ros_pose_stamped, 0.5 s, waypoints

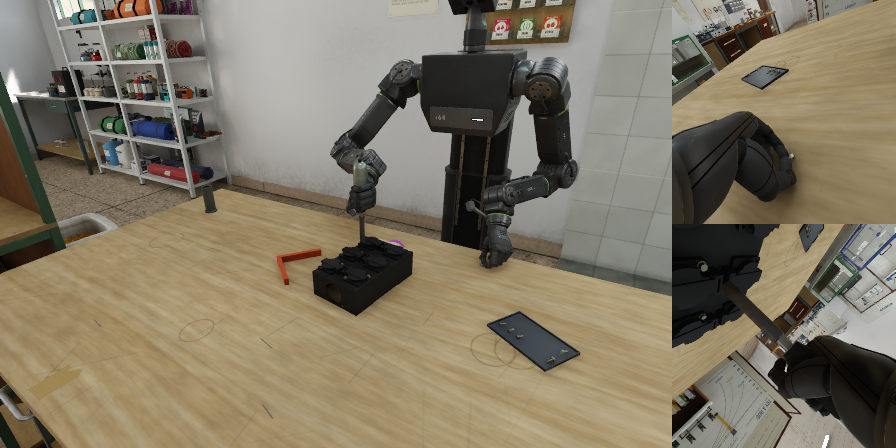R 632 -80 218, 96 -25 -11, 24 96 -16, 0, tips 30 53 86, 17 29 61, 5 26 63, -7 22 60, -17 23 59. L 361 183 0, 22 -26 -94, -75 -66 0, 0, tips 14 -34 90, 16 -45 92, 6 -36 57, -9 -35 50, -18 -34 45. Base. Camera 1338 426 577, -72 -55 -42, -59 81 -5
right_pose: {position: {x: 0.6317, y: -0.0798, z: 0.2180}, orientation: {x: 0.036, y: 0.743, z: -0.139, w: 0.654}}
right_gripper: {position: 0.0000}
right_thumb: {thumb_x: 0.0300, thumb_y: 0.0531, thumb_z: 0.0860}
right_index: {index_x: 0.0165, index_y: 0.0293, index_z: 0.0608}
right_middle: {middle_x: 0.0052, middle_y: 0.0262, middle_z: 0.0627}
right_ring: {ring_x: -0.0069, ring_y: 0.0223, ring_z: 0.0598}
right_little: {little_x: -0.0175, little_y: 0.0227, little_z: 0.0586}
left_pose: {position: {x: 0.3613, y: 0.1831, z: -0.0003}, orientation: {x: 0.896, y: -0.408, z: 0.157, w: 0.071}}
left_gripper: {position: 0.0000}
left_thumb: {thumb_x: 0.0145, thumb_y: -0.0335, thumb_z: 0.0900}
left_index: {index_x: 0.0157, index_y: -0.0450, index_z: 0.0916}
left_middle: {middle_x: 0.0057, middle_y: -0.0364, middle_z: 0.0566}
left_ring: {ring_x: -0.0088, ring_y: -0.0349, ring_z: 0.0500}
left_little: {little_x: -0.0177, little_y: -0.0343, little_z: 0.0453}
base: {forward: 0.0000, left: 0.0000, turn_left: 0.000}

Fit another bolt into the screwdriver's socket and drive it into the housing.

right_pose: {position: {x: 0.6314, y: -0.0796, z: 0.2186}, orientation: {x: 0.036, y: 0.744, z: -0.139, w: 0.652}}
right_thumb: {thumb_x: 0.0288, thumb_y: 0.0552, thumb_z: 0.0853}
right_index: {index_x: 0.0173, index_y: 0.0363, index_z: 0.0448}
right_middle: {middle_x: 0.0042, middle_y: 0.0382, middle_z: 0.0467}
right_ring: {ring_x: -0.0093, ring_y: 0.0373, ring_z: 0.0447}
right_little: {little_x: -0.0182, little_y: 0.0345, little_z: 0.0365}
left_pose: {position: {x: 0.3608, y: 0.1830, z: -0.0012}, orientation: {x: 0.896, y: -0.409, z: 0.157, w: 0.071}}
left_thumb: {thumb_x: 0.0147, thumb_y: -0.0345, thumb_z: 0.0898}
left_index: {index_x: 0.0159, index_y: -0.0430, index_z: 0.0905}
left_middle: {middle_x: 0.0057, middle_y: -0.0364, middle_z: 0.0567}
left_ring: {ring_x: -0.0089, ring_y: -0.0349, ring_z: 0.0500}
left_little: {little_x: -0.0173, little_y: -0.0343, little_z: 0.0453}
base: {forward: 0.0000, left: 0.0001, turn_left: 0.000}
